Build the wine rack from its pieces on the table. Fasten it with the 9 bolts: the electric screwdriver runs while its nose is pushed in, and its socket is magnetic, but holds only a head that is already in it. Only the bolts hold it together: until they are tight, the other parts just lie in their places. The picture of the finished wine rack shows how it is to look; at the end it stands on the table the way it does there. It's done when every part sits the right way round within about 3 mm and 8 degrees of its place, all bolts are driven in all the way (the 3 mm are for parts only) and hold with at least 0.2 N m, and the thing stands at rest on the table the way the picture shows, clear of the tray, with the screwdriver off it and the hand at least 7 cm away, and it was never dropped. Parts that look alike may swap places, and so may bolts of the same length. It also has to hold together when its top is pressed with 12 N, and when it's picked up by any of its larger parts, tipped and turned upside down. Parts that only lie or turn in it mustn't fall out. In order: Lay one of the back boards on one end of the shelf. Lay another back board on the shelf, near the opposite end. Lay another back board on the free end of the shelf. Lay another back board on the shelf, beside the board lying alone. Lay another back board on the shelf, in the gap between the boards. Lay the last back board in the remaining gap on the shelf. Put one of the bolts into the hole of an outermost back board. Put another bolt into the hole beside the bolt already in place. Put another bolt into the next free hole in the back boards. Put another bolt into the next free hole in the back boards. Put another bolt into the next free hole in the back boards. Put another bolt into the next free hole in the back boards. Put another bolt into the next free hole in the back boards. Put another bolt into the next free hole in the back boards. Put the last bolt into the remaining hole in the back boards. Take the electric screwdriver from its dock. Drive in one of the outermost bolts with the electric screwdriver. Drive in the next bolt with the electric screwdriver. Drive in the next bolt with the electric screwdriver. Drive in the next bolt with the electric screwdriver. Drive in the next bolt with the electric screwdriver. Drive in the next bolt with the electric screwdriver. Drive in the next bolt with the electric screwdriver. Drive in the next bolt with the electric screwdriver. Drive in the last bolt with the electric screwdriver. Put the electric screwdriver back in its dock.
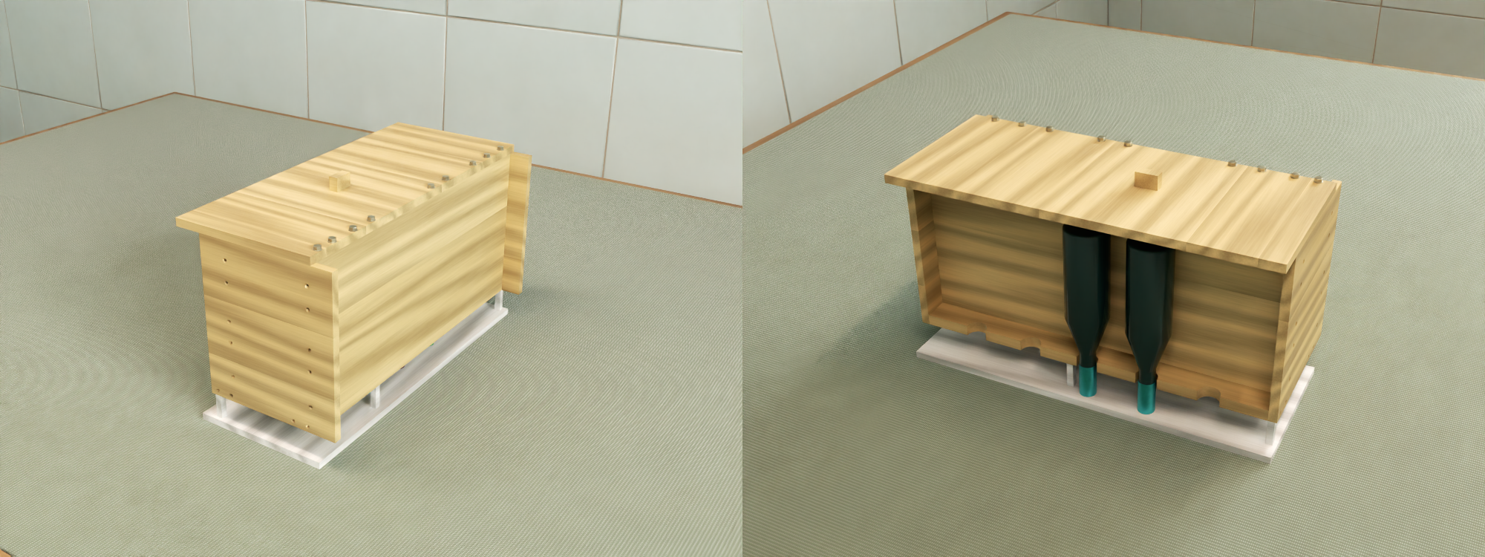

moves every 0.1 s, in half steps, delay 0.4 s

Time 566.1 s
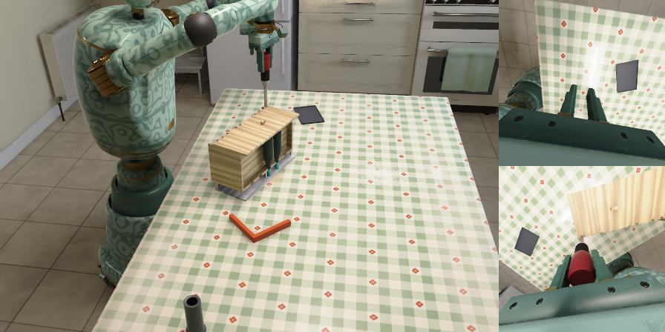C532 R507658655500600501442500418036e462604598 L499676741500600499596500471020e452639794

hold
R498506499
hold
hold
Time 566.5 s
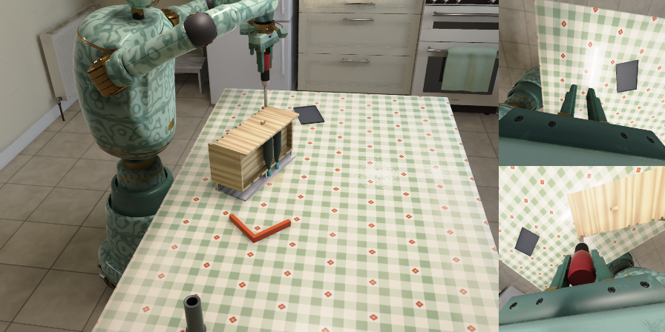C532 R507658655500600501442501418036e462604598 L499676741500600499596500471020e452639794

hold
hold
hold
R500506500
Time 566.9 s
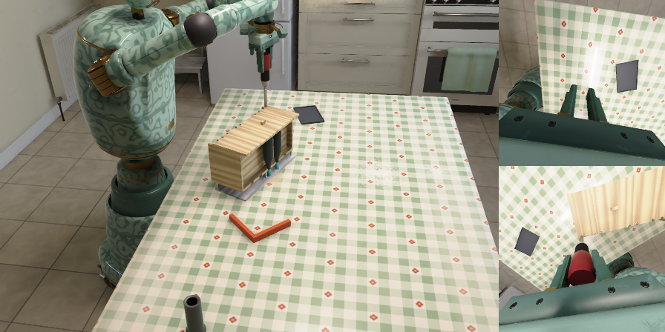C532 R507658655500600501443501418036e462604597 L499676741500600499596500472020e452639794

hold
hold
R498506499
hold
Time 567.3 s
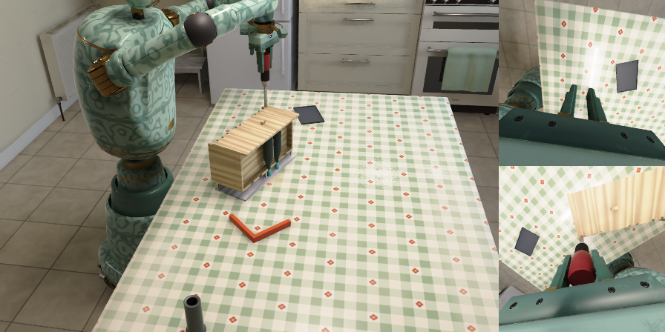C532 R507658655500600501442501418036e462604598 L499676741500600499596500472020e452639794

hold
hold
hold
hold
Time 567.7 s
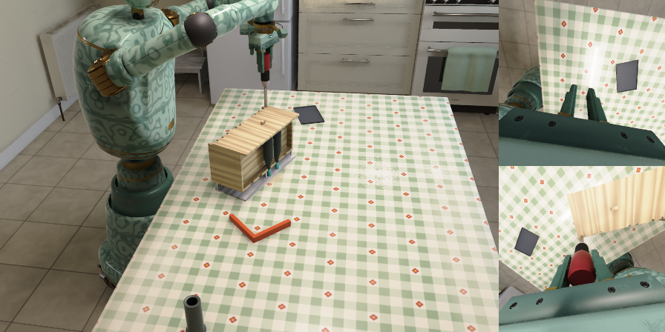C532 R507658655500600501442501418036e462604597 L499677741500600499596500471020e452639794

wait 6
Re498496503
hold
hold
R498506499
hold
hold
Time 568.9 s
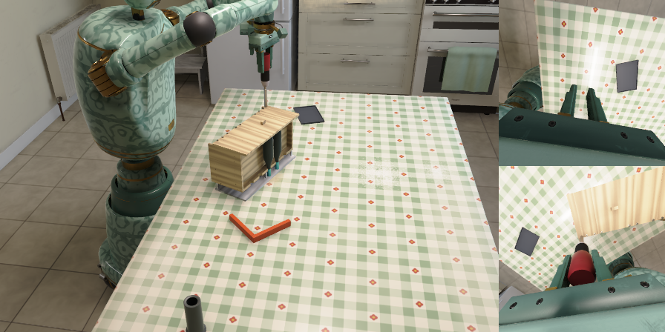C532 R507658655500600501442501418036e462604598 L499677741500600499596500472020e452639793

hold
hold
hold
hold
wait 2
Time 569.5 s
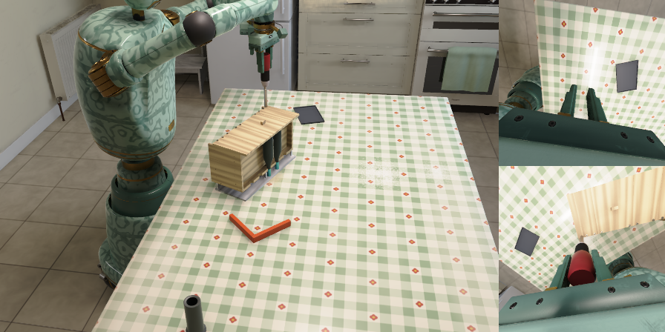C532 R507658655500600501442501418036e462604598 L499676741500600499596500472020e452639793

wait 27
R500500500
R498494499
R498490499
R498484499
R498470499
R497462500
R497462500
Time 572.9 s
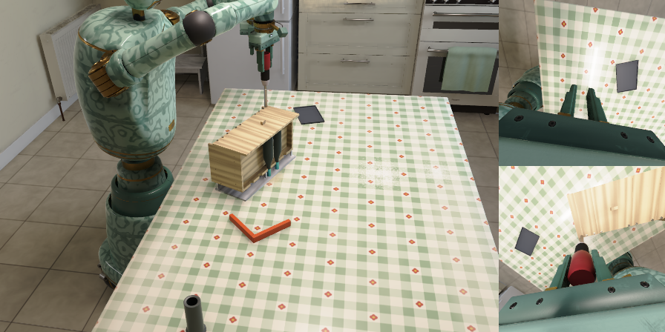C532 R507657655500600501443501418036e461603598 L499677741500600499596500472020e452639793

R500464500
R498476499
hold
hold
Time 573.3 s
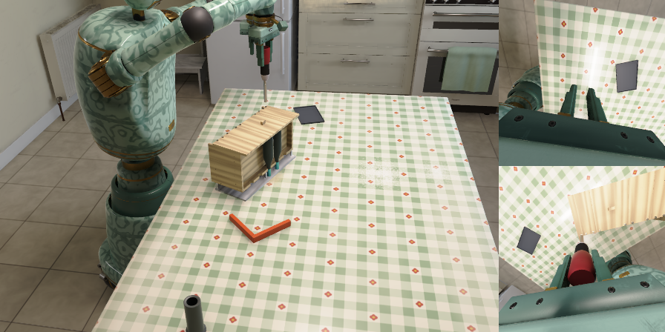C532 R507650655500600501442500418036e460600600 L499676741500600499596500472020e452639793

hold
hold
hold
B503495500
B507487500
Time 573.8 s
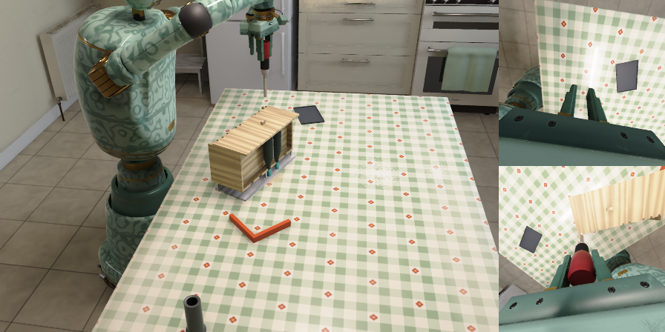C532 R507648655500600501442500418036e459599600 L499677741500600499596500471020e452639793

R501498496 B512478500
B516471500
B519466501
B521461501
B523458500
